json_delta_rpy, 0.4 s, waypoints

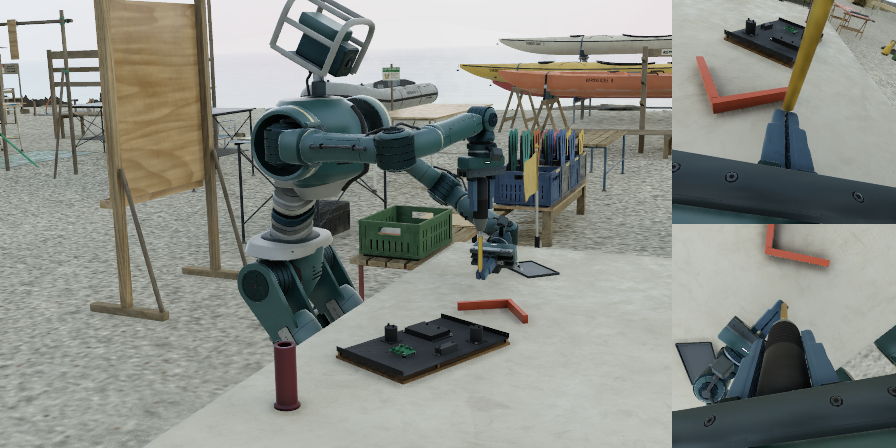R 465 -1 996, 0 -1 -100, -57 -82 0, 36. L 465 10 819, -4 -96 -29, -100 4 0, 2. Base. Camera 1062 -1982 1379, -44 88 -20, 90 44 -3

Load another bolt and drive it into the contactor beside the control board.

{"right": {"position": {"x": -0.2, "y": 0.0, "z": 1.3}, "grip": 0.00}, "left": {"position": {"x": 0.0, "y": 0.0, "z": 2.0}, "grip": 0.00}, "base": {"forward": 0.0, "left": -0.2, "turn_left": 0.0}}
